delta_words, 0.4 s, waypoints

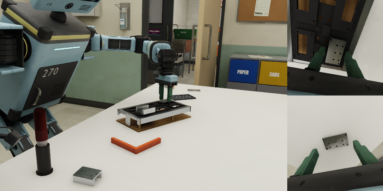R -362 374 522, 0 100 0, 41 0 -91, 82. L 113 343 1262, 0 100 -1, -62 0 79, 46. Base. Camera 422, 0 25 97, 100 -2 0

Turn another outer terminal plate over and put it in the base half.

R right 2 down 29 near 1 ccw 1 L up 29 away 1 tipaway 0
